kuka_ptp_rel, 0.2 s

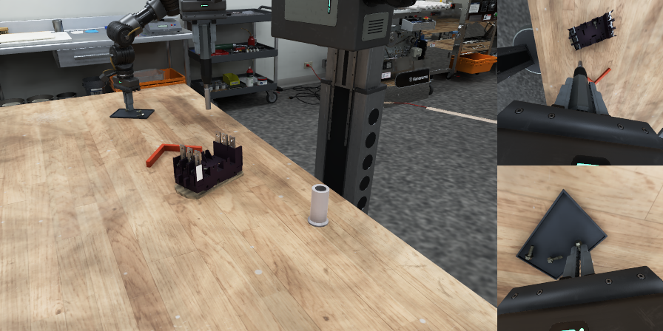R joints 73 58 -107 57 -59 9 -99, 485 -618 19, 0 0 -100, 19 -98 0, 5. L joints 120 -4 -110 86 -70 31 68, 508 -12 337, 0 0 -100, 92 -39 0, 29. Torso joints 764. Base. Camera 1113 913 540, -56 -70 -44, -78 63 -1

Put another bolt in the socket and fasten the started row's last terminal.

R: PTP_REL {A1 0.12, A2 0.23, A3 0.06, A4 0.47, A5 -0.11, A6 -0.20, A7 0.15}
R: GRIP(0.0)
L: GRIP(0.0)
